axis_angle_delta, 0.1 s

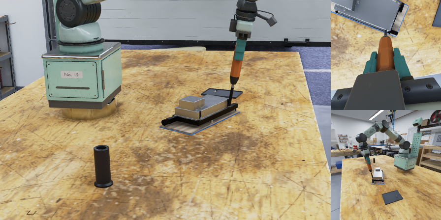R 543 1 223, -16 9 -98, -7 99 11, 32. Camera 637 -1728 570, -19 94 -30, 98 19 -2

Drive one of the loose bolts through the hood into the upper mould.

position: 0.1 0.0 0.0; rotation: 0.69 0.72 -0.08 0.1; gripper: 0.0
